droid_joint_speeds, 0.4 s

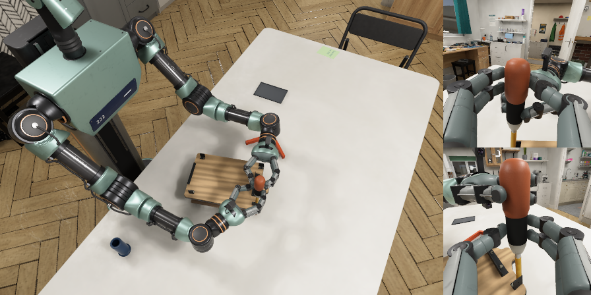R joints 36 -3 57 86 -70 3, 679 9 204, 32 95 -1, 95 -32 1, 23, tips 0 -20 144, 12 19 147, -12 19 146. L joints 38 1 62 89 -73 10, 680 20 252, 29 -96 2, -96 -29 1, 27, tips 0 22 145, 12 -22 146, -12 -22 146. Torso joints 671. Base. Camera 828 -384 1088, -32 46 -83, 86 51 -5

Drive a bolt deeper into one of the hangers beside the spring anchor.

[0.08, 0.01, -0.15, 0.06, -0.08, -0.07, 0.94, 0.000, -0.058, 0.032, 0.000, 0.054, 0.027, 0.000, 0.051, 0.028, -0.07, -0.01, 0.13, -0.05, 0.08, 0.07, 0.90, 0.000, 0.000, 0.000, 0.000, 0.000, 0.000, 0.000, 0.000, 0.000, 0.000, 0.000, 0.000, 0.000]
